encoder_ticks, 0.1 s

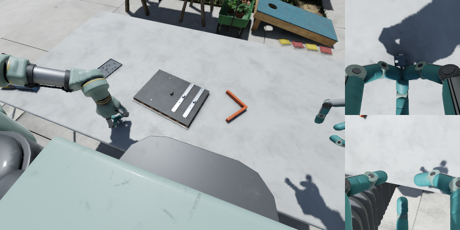R joints 113 69 -105 117 -103 101 -49, 397 -313 1017, -3 19 -98, -43 -89 -17, 42, tips 0 -33 142, 23 13 139, -23 13 139. L joints 87 75 -122 126 -134 74 -122, 317 376 785, -1 0 -100, -93 -37 1, 0, tips 0 8 132, 8 -5 133, -5 -3 132. Torso joints 359. Base. Head 20 59. Camera 89 24 1379, 49 18 -85, 34 -94 0
3330,2828,848,3385,876,3196,1495,42,0,-33,142,23,13,139,-23,13,139,3034,2899,660,3478,529,2886,659,0,0,8,132,8,-5,133,-5,-3,132,359,0,0,2048,2275,2714

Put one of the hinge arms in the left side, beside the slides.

3219,2834,909,3337,1015,3046,1707,51,0,-35,136,30,18,136,-30,18,136,3090,2899,687,3514,562,2958,640,1,0,5,130,4,-1,130,-3,-2,130,359,0,0,2048,2273,2714
